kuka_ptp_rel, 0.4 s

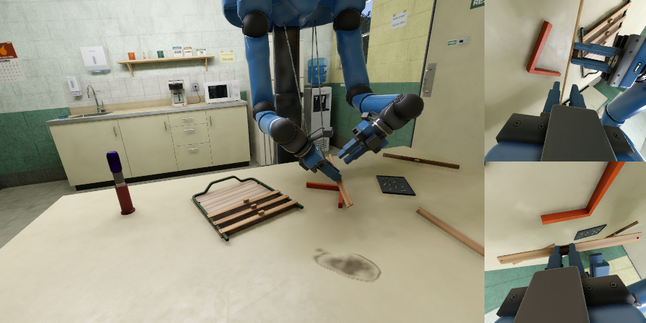R joints 7 13 82 46 -91 109, 540 -104 108, 11 72 -69, -93 32 18, 17. L joints -14 26 69 45 -105 7, 499 -43 143, -34 -61 -71, -12 -72 68, 22. Torso joints 715. Base. Camera 1150 -503 412, -93 16 -33, 20 98 -8

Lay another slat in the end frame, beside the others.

R: PTP_REL {A1 3.42, A2 -3.54, A3 7.84, A4 -6.43, A5 -3.45, A6 6.85}
R: GRIP(0.4)
L: PTP_REL {A1 0.00, A2 -0.03, A3 0.07, A4 0.00, A5 -0.02, A6 0.02}
